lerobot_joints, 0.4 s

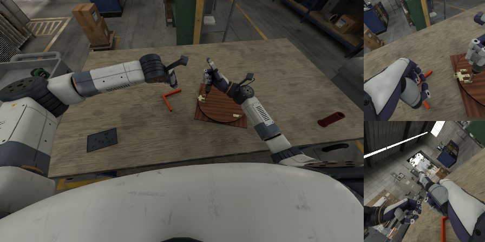R joints 13 35 -15 95 130 -39 0, 559 -148 224, -3 100 9, 99 2 12, 0, tips 66 95 79, 22 39 71, 6 34 64, -11 32 63, -28 41 71. L joints 78 25 -86 104 44 -68 92, 567 -40 177, 0 -34 -94, -100 0 0, 0, tips 18 -37 106, 19 -57 108, 6 -43 74, -10 -40 66, -21 -39 60. Torso joints 678. Base. Camera 116 -9 612, 49 -6 -87, -13 -99 0
{"right_j1.pos": 13.0, "right_j2.pos": 34.9, "right_j3.pos": -15.1, "right_j4.pos": 95.2, "right_j5.pos": 130.3, "right_j6.pos": -38.5, "right_j7.pos": 0.0, "right_grip.pos": 0, "right_thumb_x.pos": 66.3, "right_thumb_y.pos": 94.9, "right_thumb_z.pos": 79.3, "right_index_x.pos": 22.0, "right_index_y.pos": 38.6, "right_index_z.pos": 70.8, "right_middle_x.pos": 5.5, "right_middle_y.pos": 33.5, "right_middle_z.pos": 64.3, "right_ring_x.pos": -10.8, "right_ring_y.pos": 31.9, "right_ring_z.pos": 63.4, "right_little_x.pos": -28.2, "right_little_y.pos": 41.3, "right_little_z.pos": 71.4, "left_j1.pos": 77.8, "left_j2.pos": 25.0, "left_j3.pos": -86.4, "left_j4.pos": 104.1, "left_j5.pos": 43.7, "left_j6.pos": -67.9, "left_j7.pos": 91.7, "left_grip.pos": 0, "left_thumb_x.pos": 17.7, "left_thumb_y.pos": -37.2, "left_thumb_z.pos": 106.1, "left_index_x.pos": 18.8, "left_index_y.pos": -56.8, "left_index_z.pos": 107.8, "left_middle_x.pos": 6.3, "left_middle_y.pos": -43.2, "left_middle_z.pos": 73.9, "left_ring_x.pos": -9.6, "left_ring_y.pos": -39.8, "left_ring_z.pos": 66.4, "left_little_x.pos": -21.4, "left_little_y.pos": -39.1, "left_little_z.pos": 59.6, "t1.pos": 678.2, "forward.pos": 0.0, "left.pos": 0.0, "turn_left.pos": 0.0}

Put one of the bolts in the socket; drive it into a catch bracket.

{"right_j1.pos": 13.2, "right_j2.pos": 34.9, "right_j3.pos": -15.5, "right_j4.pos": 95.3, "right_j5.pos": 129.9, "right_j6.pos": -38.2, "right_j7.pos": 0.2, "right_grip.pos": 0, "right_thumb_x.pos": 63.8, "right_thumb_y.pos": 96.0, "right_thumb_z.pos": 79.7, "right_index_x.pos": 22.5, "right_index_y.pos": 39.1, "right_index_z.pos": 66.7, "right_middle_x.pos": 5.5, "right_middle_y.pos": 35.7, "right_middle_z.pos": 58.7, "right_ring_x.pos": -11.2, "right_ring_y.pos": 33.7, "right_ring_z.pos": 59.6, "right_little_x.pos": -28.6, "right_little_y.pos": 42.2, "right_little_z.pos": 69.2, "left_j1.pos": 77.8, "left_j2.pos": 25.1, "left_j3.pos": -86.4, "left_j4.pos": 104.2, "left_j5.pos": 43.7, "left_j6.pos": -67.9, "left_j7.pos": 91.7, "left_grip.pos": 0, "left_thumb_x.pos": 17.7, "left_thumb_y.pos": -37.2, "left_thumb_z.pos": 106.1, "left_index_x.pos": 18.7, "left_index_y.pos": -56.7, "left_index_z.pos": 107.9, "left_middle_x.pos": 6.3, "left_middle_y.pos": -43.5, "left_middle_z.pos": 74.1, "left_ring_x.pos": -9.7, "left_ring_y.pos": -40.1, "left_ring_z.pos": 65.9, "left_little_x.pos": -21.2, "left_little_y.pos": -39.1, "left_little_z.pos": 59.8, "t1.pos": 678.2, "forward.pos": 0.0, "left.pos": 0.0, "turn_left.pos": 0.0}
